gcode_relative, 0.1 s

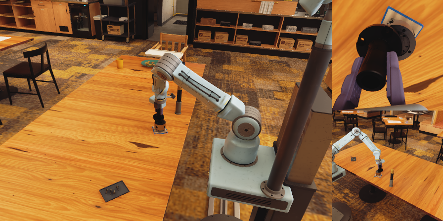R 511 -332 124, 0 -19 -98, -88 47 -9, 29. Base. Camera 219 942 881, 17 -85 -49, -97 -22 4

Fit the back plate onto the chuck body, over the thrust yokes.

G91 G1 X-3.7 Y5.3 Z-1.8 A-0.6 B-0.8 C0.1 S0.0
